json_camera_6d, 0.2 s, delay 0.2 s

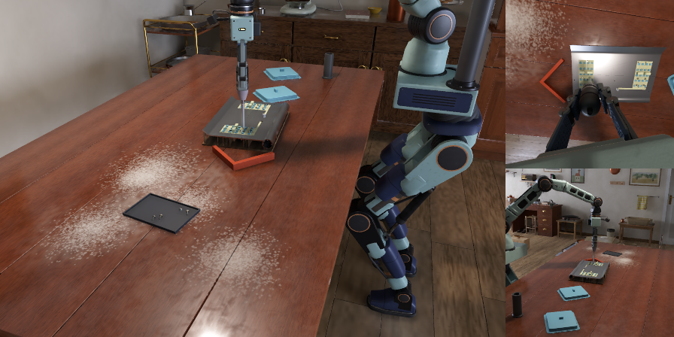R -31 -255 1199, 0 87 49, -5 -49 87, 36. Base. Camera 554, 0 -87 -49
{"arm": {"position": [-0.031, -0.255, 1.199], "rotation": [-0.999, 0.021, -0.047, -0.051, -0.493, 0.869], "gripper": 0.036}, "base": [0.000, 0.000, 0.000]}

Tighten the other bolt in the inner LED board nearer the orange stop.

{"arm": {"position": [-0.031, -0.250, 1.202], "rotation": [-0.999, 0.022, -0.046, -0.051, -0.495, 0.867], "gripper": 0.000}, "base": [0.000, 0.000, 0.000]}
